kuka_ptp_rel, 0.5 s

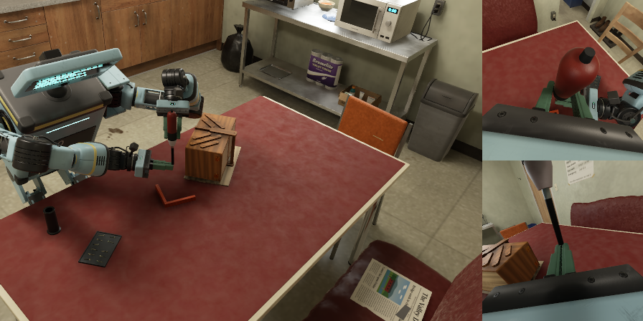R joints 137 0 -119 107 -6 -56 -56, 516 193 229, 68 73 -11, 73 -68 0, 2. L joints 104 48 -32 117 84 -92 17, 521 201 365, 52 -48 -70, -68 -73 0, 33. Torso joints 360. Base. Camera 1482 -586 1174, -51 63 -59, 73 68 8

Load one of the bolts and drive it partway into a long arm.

R: PTP_REL {A1 -0.34, A2 0.17, A3 -0.12, A4 0.18, A5 -0.38, A6 -0.19, A7 -0.03}
R: GRIP(0.0)
L: GRIP(22.6)
